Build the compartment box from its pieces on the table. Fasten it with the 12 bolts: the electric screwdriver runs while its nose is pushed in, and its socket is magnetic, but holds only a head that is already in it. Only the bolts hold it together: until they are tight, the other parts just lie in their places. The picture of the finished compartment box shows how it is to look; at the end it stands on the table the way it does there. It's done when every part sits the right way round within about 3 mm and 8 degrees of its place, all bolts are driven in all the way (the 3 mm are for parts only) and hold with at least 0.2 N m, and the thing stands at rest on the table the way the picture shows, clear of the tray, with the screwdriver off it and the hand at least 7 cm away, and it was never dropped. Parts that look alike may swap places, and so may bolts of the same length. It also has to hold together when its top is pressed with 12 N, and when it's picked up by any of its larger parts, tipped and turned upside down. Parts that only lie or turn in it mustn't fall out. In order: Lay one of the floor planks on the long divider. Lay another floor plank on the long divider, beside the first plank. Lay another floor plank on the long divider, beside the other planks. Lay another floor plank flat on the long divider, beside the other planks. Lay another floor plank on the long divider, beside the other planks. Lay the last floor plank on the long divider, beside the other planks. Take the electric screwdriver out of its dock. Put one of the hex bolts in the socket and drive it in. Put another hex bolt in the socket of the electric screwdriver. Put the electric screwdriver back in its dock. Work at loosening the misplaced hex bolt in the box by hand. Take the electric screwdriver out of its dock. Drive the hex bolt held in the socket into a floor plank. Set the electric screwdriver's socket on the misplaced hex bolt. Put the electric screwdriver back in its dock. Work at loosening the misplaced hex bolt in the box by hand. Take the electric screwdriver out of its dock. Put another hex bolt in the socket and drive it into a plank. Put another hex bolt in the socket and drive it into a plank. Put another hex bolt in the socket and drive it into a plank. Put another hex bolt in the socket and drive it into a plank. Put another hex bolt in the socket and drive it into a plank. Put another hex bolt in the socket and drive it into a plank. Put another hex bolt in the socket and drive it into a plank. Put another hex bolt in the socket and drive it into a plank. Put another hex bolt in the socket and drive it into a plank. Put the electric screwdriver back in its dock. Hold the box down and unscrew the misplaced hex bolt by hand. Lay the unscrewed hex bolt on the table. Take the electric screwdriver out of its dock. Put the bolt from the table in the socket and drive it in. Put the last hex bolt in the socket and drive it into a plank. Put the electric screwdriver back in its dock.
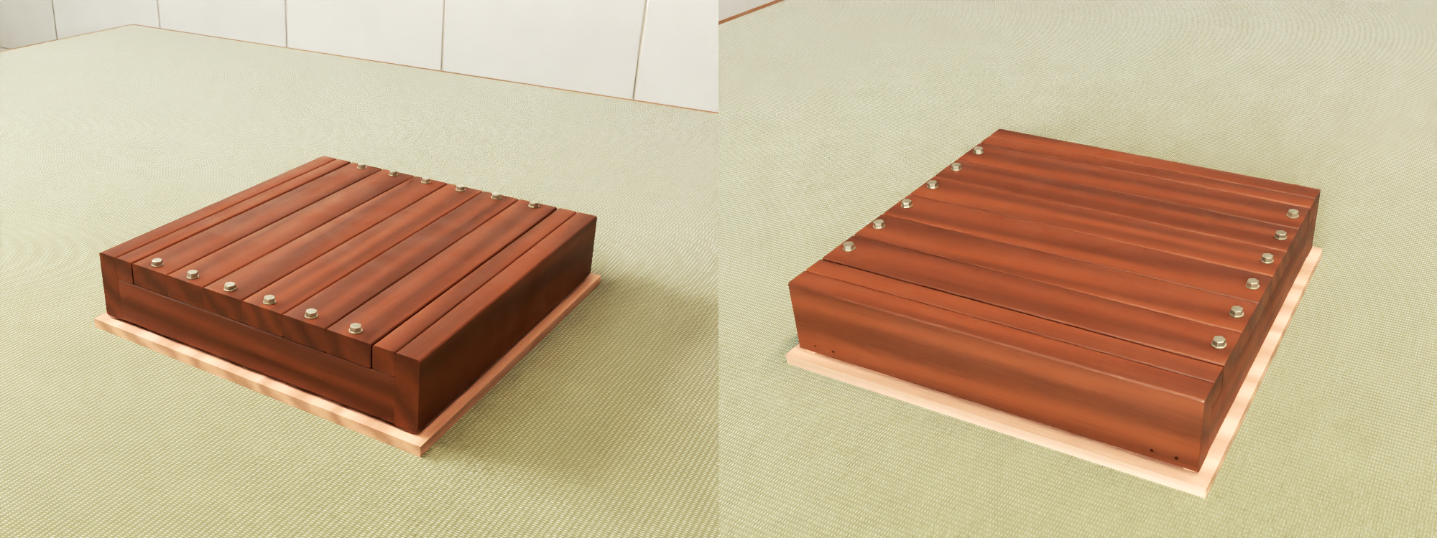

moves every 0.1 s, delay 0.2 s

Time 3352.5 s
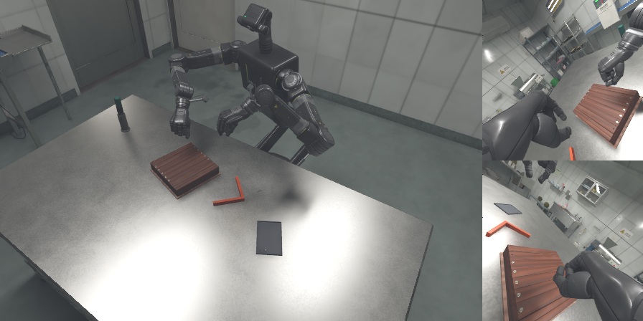C544 R433737532498594466496466406000t534564603i521542564m505540564r490538559l478537555e415703648 L482703500473596490592528526005t515468624i516439625m506457575r490460566l479461559e578712500

L502496500
L501498501500499500500
hold
hold
hold
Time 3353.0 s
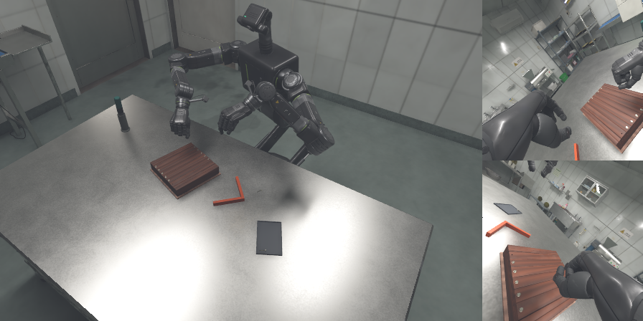C544 R433737532498594466496466406000t534564603i521542564m505540564r490538559l478537555e415703648 L484700498472595488588531537005t515468624i516439625m506457575r490460566l479461559e578711500

L500499501
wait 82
Rt502502499i500500502
Rt511506498i500502512m500501509r500500503
Rt522516492i502515527m500510523r500502516l499501508
Rt525525483i502533536m500526538r498518536l495507522
Rt519523479i502535527m500536535r497533539l491521531
Rt508515483i500520511m500532521r498532526l493528526
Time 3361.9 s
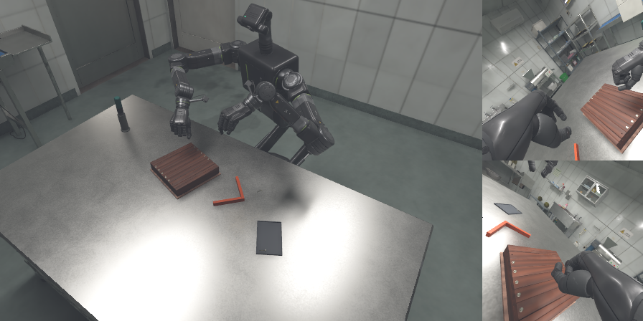C544 R433737532498594466496466406000t547571601i521545578m505542575r490537564l478537557e415703648 L483700498472595488588531537005t515468624i516439625m506457575r490460566l479461559e578711500

Rt502508491i500509502r499520510l495520511
Rt499504496i500504500m500509502r500509504l497509504
Rt498501501r500507502l499506502
Rt499500501
R497491503498502498500
